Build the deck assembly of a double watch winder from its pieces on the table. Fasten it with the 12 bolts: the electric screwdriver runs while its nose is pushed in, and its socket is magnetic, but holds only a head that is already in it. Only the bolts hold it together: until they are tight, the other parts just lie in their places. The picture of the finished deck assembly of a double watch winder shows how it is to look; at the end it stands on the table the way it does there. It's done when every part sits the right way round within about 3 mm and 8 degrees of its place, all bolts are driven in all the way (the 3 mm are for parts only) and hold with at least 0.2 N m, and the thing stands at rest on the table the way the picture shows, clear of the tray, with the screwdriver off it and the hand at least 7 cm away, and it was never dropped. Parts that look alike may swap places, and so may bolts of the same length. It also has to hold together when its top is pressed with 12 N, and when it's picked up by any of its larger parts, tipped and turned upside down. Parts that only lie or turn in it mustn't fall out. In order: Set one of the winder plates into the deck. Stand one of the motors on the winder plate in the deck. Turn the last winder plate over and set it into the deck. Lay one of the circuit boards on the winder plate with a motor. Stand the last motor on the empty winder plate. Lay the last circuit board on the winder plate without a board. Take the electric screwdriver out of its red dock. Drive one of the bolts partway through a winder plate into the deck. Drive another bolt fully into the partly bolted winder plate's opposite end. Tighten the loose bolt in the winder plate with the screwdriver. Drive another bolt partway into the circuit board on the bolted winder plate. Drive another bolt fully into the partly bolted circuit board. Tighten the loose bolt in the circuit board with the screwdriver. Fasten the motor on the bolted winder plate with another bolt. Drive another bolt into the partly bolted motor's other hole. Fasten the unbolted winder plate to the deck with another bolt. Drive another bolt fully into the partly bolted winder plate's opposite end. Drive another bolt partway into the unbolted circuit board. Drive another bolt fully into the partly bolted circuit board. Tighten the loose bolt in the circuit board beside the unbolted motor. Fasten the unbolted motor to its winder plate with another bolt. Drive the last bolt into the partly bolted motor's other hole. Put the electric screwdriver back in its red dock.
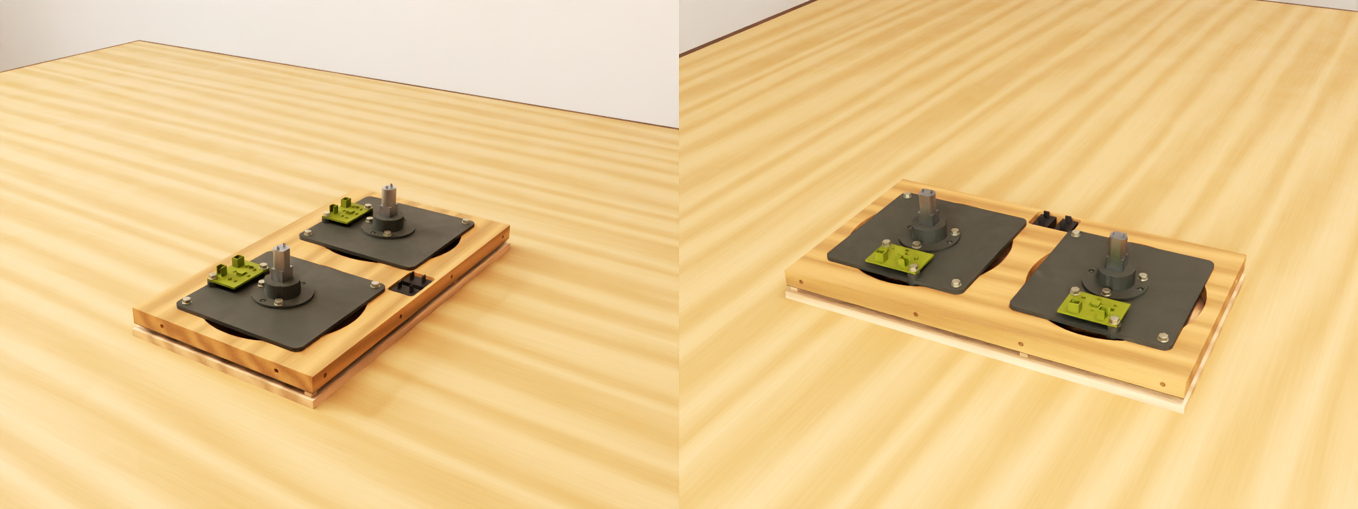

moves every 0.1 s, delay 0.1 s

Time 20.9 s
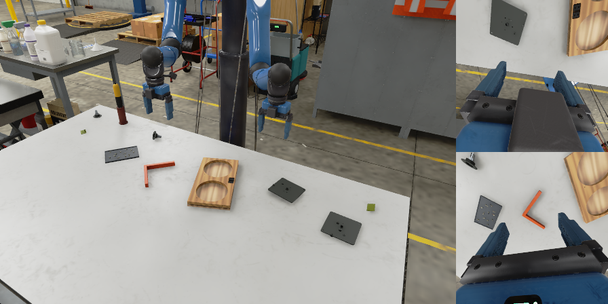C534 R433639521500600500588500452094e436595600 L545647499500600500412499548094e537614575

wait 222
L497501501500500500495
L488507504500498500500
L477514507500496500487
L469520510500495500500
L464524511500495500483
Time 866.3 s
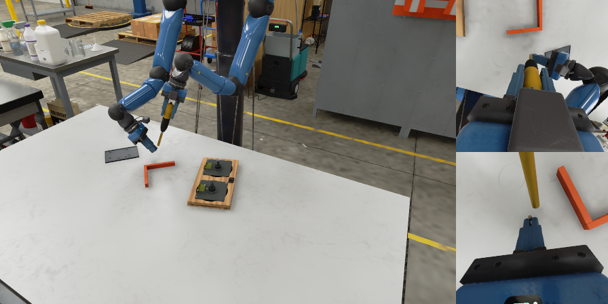C534 R418692538557582499498500400002e417630610 L437647533464592485407464502031e509634588

L498504501
L499503501
L499502501
L499502501
L499502501
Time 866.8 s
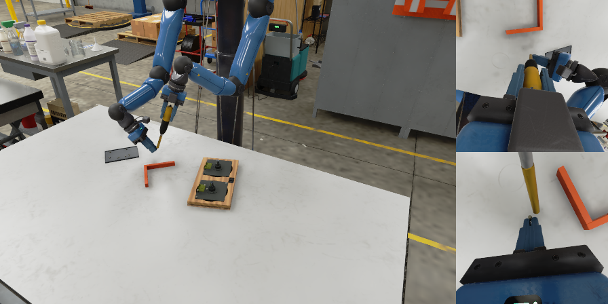C534 R418692538557582499498500400002e417630610 L436649533464592485407464502031e509635589

L499501500
hold
hold
hold
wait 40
L500498505
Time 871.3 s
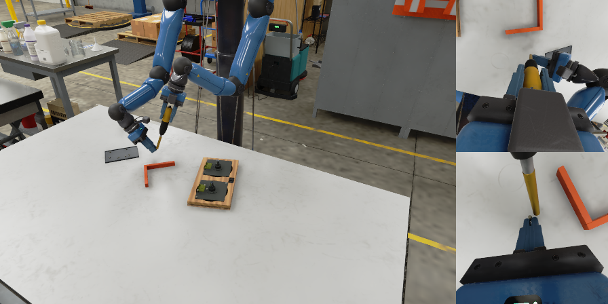C534 R418692538557582499498500400002e417630610 L436650533464592485407464502031e509635589

L499498510
L498500509
L498501504
L499501501
L499501500
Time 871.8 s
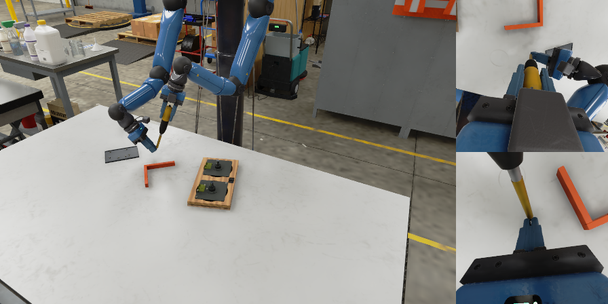C534 R418692538557582499498500400002e417630610 L435651536464592485407464502031e509635591

R500499500 L499500501
L500499502
L501499502
L503500501
L502500499
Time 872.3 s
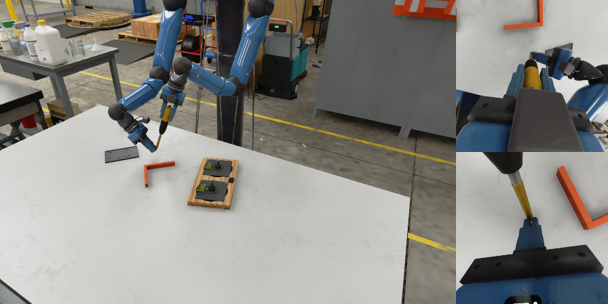C534 R418692538557582499498500400002e417630610 L435651536464592485407464502031e510636591

L501500497
L499499498
L498498499
L498498501
L499499503
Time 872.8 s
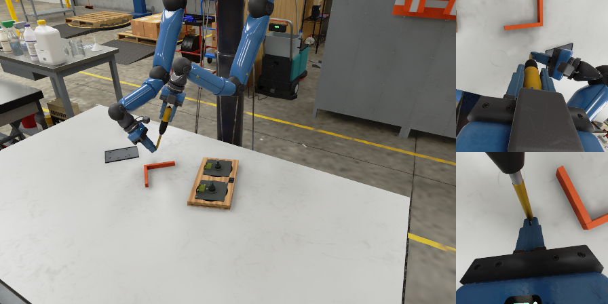C534 R418692537557582499498500400002e417630610 L435651536464592486407464502031e509635590

L501500503
L502501502
R500499500498505500500
R500499500495512500500 L500500500
R500499501494516500500
